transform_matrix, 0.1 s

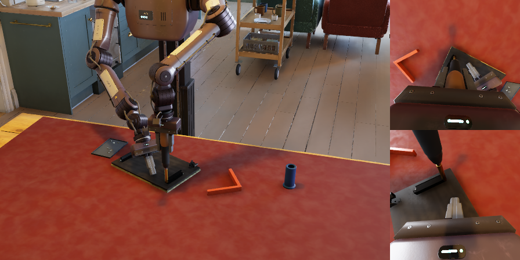R 516 124 31, 46 46 -76, 71 -71 0, 0. L 551 195 168, 0 0 -100, 0 -100 0, 34. Base. Camera 1922 746 1007, -85 -27 -46, -30 95 -1
right matrix: 0.535 0.708 0.460 0.516 0.540 -0.706 0.459 0.124 0.650 0.003 -0.760 0.031; gripper: 0.000
left matrix: 1.000 0.003 0.004 0.551 0.003 -1.000 -0.001 0.195 0.004 0.001 -1.000 0.168; gripper: 0.034
base: 0.000 0.000 0.000

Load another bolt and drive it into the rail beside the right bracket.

right matrix: 0.539 0.709 0.454 0.516 0.544 -0.705 0.454 0.123 0.643 0.002 -0.766 0.026
left matrix: 1.000 0.003 0.008 0.551 0.003 -1.000 0.002 0.195 0.008 -0.002 -1.000 0.164; gripper: 0.000
